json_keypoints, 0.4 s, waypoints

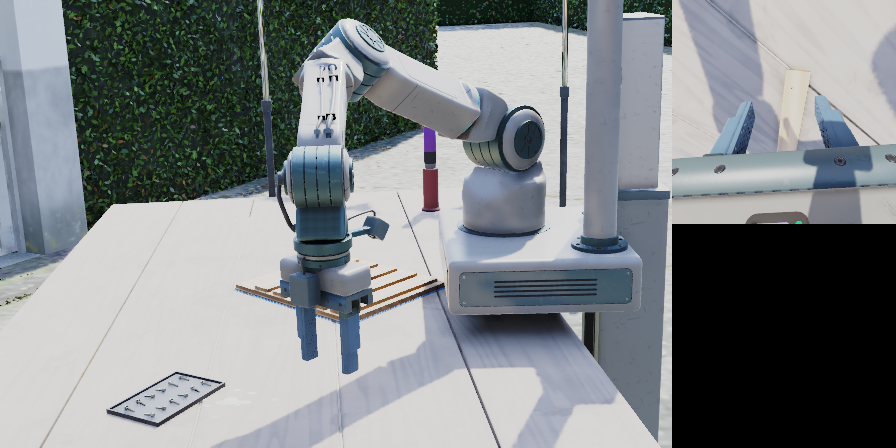R 334 574 130, -1 0 -100, -76 65 0, 58. Base. Camera 241 1649 574, 7 -97 -25, -100 -6 -4
{"arm": {"points": [334.3, 575.0, 249.9, 363.3, 549.2, 129.9, 303.8, 599.6, 130.0]}, "base": [0.0, 0.0, 0.000]}

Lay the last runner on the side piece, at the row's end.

{"arm": {"points": [340.1, 615.5, 216.2, 364.8, 585.7, 96.1, 315.1, 645.7, 96.3]}}
